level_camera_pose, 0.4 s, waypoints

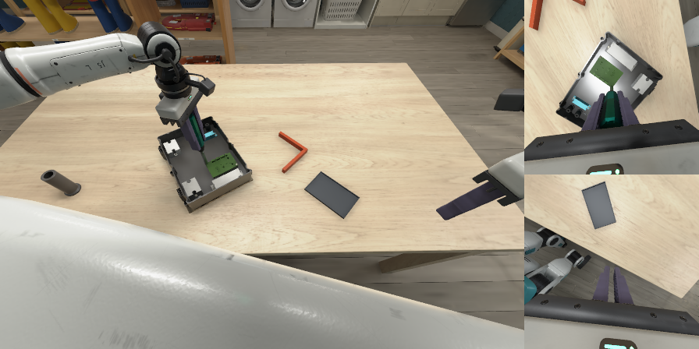R 364 356 148, -1 100 0, 93 1 36, 11. L -189 435 397, 1 100 -1, -23 -1 -97, 29. Base. Camera 574, 0 84 54, 100 0 0
R591589287499600500593501536011 L453609349501600499477499403029 B500500500

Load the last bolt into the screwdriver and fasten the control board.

L453610349501600499477499403000
